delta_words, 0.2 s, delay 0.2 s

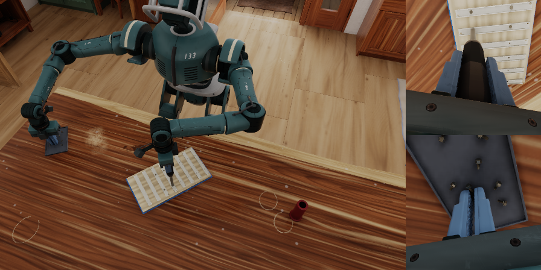R -684 1057 770, 0 100 0, 99 0 12, 5. L -135 907 552, 0 100 -1, -20 1 98, 28. Base. Camera 1072, -1 80 61, 100 1 0

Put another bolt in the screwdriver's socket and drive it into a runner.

R down 1 tipaway 0 close 4 L down 5 tipaway 0 close 28 B500500500
